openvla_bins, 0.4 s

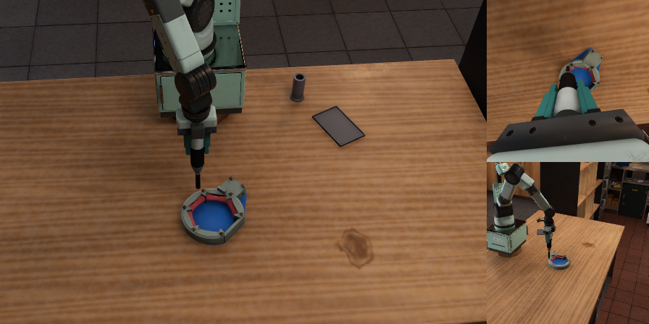R -118 -37 1650, -4 66 75, 99 -7 11, 36. Camera 1429, 4 -66 -75

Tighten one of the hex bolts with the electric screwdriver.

137 132 135 128 128 128 70
